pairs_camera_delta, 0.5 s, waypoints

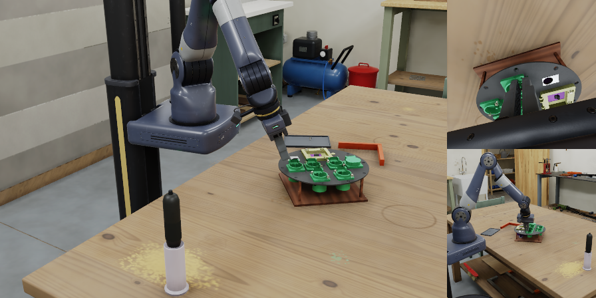R 159 14 1423, 36 84 40, -12 -38 92, 6. Base. Camera 652, -2 -93 -38

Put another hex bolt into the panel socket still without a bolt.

position x=+1 y=+4 z=+2 rotation rx=-0.1 ry=+1.3 rz=+0.7 grip=-3 | base forward=+0 left=+0 turn_left=+0.0
